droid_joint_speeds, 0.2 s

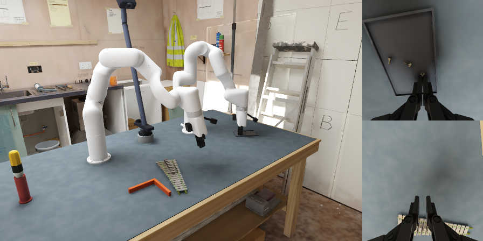R joints 70 20 -30 115 26 41 128, 467 51 127, 5 20 -98, 97 -26 0, 13. L joints 18 2 -52 156 0 23 12, 334 528 28, -2 2 -100, 73 -69 -3, 2. Camera 1304 -710 613, -75 58 -31, 61 79 -2

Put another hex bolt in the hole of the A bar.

[0.00, 0.00, 0.00, 0.00, 0.00, 0.00, 0.00, 0.85, 0.00, -0.08, -0.03, 0.00, -0.16, 0.05, 0.11, 1.00]
